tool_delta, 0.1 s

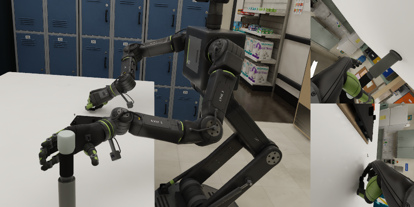R -266 504 1374, -47 71 52, -74 0 -67, 5, tips 17 33 105, 18 62 106, 7 43 66, -10 41 59, -21 39 53. L -176 372 636, 4 4 -100, 99 -11 3, 96, tips 15 13 123, 21 -105 124, 4 -106 125, -13 -107 122, -28 -105 102. Base. Camera 507, 2 31 95, 100 -7 0

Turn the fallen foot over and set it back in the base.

R500500500500500500495t501503499i501497499m500500498r500501498l500501498 L500500500500500500500t500500500i500500500m500501500r500500500l500500500 B500500500
